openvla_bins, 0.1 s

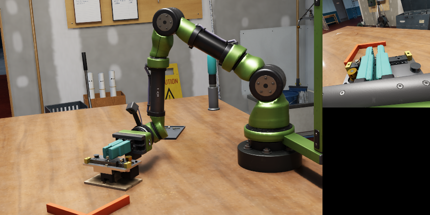R -128 113 1256, -53 22 -82, -85 -6 53, 8. Camera 455, -7 -97 -22

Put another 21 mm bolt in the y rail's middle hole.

128 129 128 128 128 128 1
